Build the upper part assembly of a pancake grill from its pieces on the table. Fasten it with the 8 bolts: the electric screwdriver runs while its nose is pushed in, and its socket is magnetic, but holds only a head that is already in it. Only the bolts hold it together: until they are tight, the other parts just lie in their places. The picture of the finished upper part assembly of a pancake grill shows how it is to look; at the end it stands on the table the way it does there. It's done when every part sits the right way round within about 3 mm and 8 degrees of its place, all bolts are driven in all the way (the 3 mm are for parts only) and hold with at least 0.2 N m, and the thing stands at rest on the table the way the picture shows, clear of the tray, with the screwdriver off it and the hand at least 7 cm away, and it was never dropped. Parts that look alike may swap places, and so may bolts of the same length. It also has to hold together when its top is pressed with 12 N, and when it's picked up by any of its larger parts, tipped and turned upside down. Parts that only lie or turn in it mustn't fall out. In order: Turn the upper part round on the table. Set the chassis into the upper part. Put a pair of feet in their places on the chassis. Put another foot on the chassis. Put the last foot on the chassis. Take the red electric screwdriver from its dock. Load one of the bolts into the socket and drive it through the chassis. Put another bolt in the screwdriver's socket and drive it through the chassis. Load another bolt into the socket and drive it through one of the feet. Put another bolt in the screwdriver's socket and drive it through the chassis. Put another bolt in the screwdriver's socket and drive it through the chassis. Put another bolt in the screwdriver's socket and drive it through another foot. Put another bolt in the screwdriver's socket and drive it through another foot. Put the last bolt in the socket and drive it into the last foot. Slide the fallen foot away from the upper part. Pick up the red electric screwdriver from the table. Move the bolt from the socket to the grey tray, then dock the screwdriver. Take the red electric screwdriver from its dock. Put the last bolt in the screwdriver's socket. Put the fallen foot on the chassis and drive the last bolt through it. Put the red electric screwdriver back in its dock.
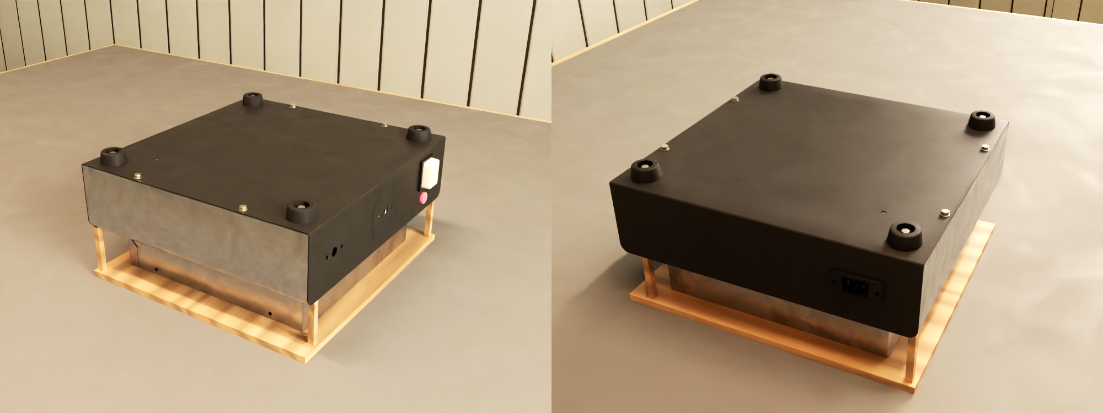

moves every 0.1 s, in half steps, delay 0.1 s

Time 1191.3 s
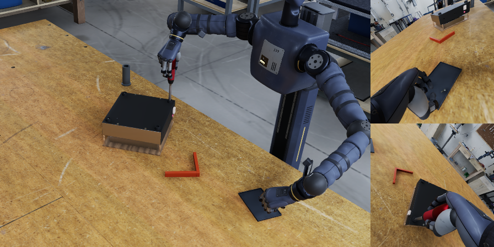C533 R499727684503600507450508414021t515530624i523565625m506566624r489543556l478542551e502707776 L594782552505596528599500484003t518466607i518440608m506457574r490460566l479461560e668725588

hold
hold
R498510501
hold
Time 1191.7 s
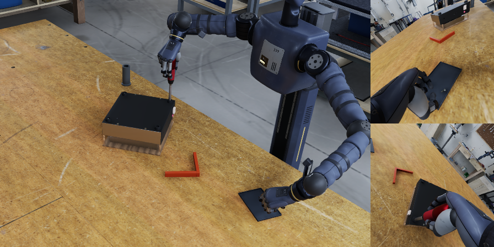C533 R500727684503600507450508414021t515530624i523565625m506566624r489543556l478542551e502707776 L594782552505596528599500484003t518466607i518440608m506457574r490460566l479461560e668725588

hold
hold
hold
R500510500
